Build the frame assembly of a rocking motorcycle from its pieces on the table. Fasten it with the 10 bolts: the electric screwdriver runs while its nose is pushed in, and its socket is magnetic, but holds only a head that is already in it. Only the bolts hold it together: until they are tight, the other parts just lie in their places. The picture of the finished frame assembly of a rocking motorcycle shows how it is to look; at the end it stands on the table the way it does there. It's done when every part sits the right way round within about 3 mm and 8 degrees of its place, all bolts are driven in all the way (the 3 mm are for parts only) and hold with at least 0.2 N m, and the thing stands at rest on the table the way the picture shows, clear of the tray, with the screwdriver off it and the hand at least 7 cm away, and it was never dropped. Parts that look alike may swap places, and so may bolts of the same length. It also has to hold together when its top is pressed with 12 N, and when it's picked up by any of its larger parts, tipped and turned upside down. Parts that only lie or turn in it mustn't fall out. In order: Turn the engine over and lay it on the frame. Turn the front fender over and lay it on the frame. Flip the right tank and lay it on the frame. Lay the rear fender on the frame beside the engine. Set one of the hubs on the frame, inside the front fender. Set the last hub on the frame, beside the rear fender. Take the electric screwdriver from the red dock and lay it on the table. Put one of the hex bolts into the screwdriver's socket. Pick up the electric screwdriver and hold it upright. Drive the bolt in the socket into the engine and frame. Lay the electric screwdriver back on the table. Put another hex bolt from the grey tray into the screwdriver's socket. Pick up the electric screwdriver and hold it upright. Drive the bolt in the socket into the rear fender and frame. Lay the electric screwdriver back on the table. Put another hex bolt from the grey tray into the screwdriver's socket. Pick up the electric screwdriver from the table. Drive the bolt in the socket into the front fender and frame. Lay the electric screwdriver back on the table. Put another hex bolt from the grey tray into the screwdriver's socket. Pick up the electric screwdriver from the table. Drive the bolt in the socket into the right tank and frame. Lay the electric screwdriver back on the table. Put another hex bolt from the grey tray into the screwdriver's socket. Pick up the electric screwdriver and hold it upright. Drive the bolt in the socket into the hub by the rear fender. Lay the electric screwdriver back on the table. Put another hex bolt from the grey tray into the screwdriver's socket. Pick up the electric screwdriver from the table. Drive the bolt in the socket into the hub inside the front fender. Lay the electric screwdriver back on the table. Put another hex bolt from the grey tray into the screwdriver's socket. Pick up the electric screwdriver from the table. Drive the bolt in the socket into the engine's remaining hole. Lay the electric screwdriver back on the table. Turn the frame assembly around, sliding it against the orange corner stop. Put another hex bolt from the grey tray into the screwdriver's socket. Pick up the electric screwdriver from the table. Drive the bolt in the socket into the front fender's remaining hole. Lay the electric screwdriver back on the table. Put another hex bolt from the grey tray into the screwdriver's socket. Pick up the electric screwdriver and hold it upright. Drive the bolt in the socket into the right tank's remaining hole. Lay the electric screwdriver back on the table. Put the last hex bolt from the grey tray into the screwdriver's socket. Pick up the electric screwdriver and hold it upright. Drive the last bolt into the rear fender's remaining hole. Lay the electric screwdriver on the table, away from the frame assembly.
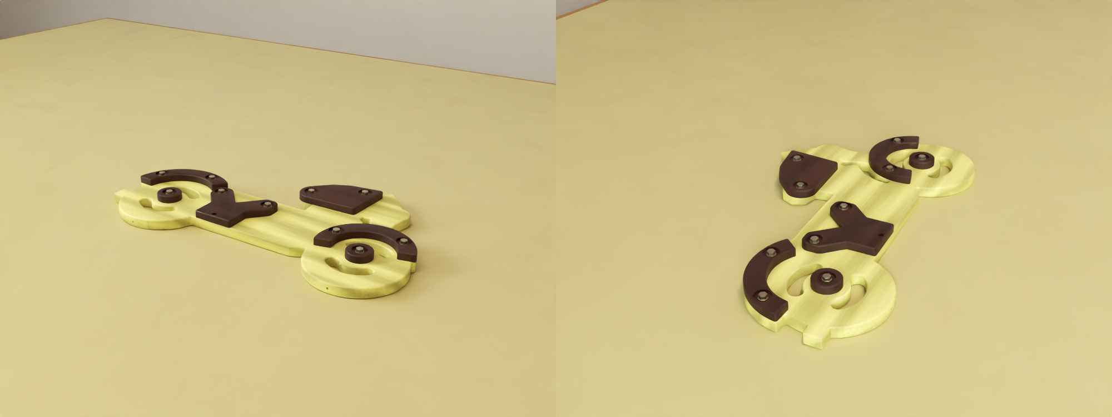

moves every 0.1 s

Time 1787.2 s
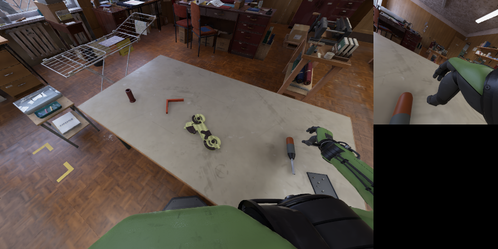C554 R670647340511590542557459572052t515513625i524580626m507581626r490540566e623582245 E495554

R487498496505485508500
R485497494505485509500
R483497493505485510500
R480497491504485510500
R478498488504485510500
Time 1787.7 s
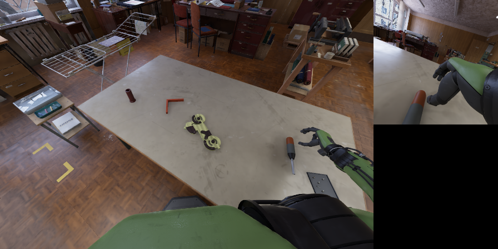C554 R661646337484586549542461582052t515513625i524580626m507581626r490540566e624580243 E495554

R476499485503485510500
R473502481503485511500
R472502478502485512500
R471503475501486512500
R471502473501486512500
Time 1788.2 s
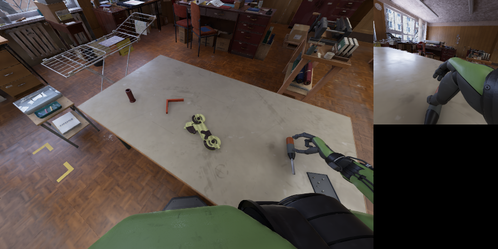C554 R647646327455577544526464590052t515513625i524580626m507581626r490540566e624580241 E495554

R471501471500486512500
R471498469500486512500
R472497467499486513500
R474496464499486513500
R476495463499487512500
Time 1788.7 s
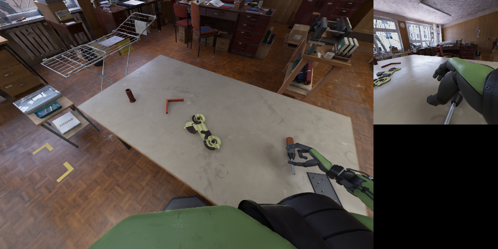C554 R632646310430565529511469594052t515513625i524580626m507581626r490540566e623581236 E495554

R479493465499488512500
R483493470498490510500
R488493477498492507500
R493495488499495504500
hold
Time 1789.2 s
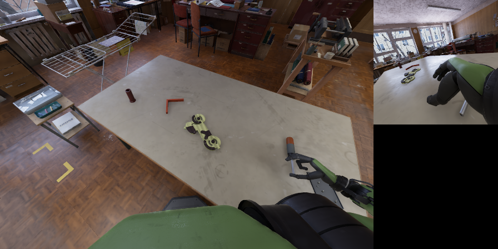C554 R625643296417554516500472596052t515513625i524580626m507581626r490540566e624580233 E495554

R499499499
hold
R500500500
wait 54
Rt500505498i498496501m499496498
Rt502520489i495489502m499480489
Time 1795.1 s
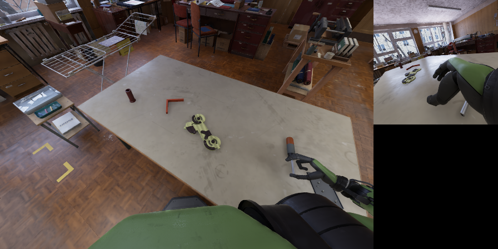C554 R625643296417553515500472596050t515515624i523579626m506580625r490540566e624580233 E495554

Rt505529471i495474500m499466470
Rt505524462i496475498m500470461
Rt503510469i498480497m501484463
Rt501501486i499493499m501497479
Rt500501494i500495499m501499491
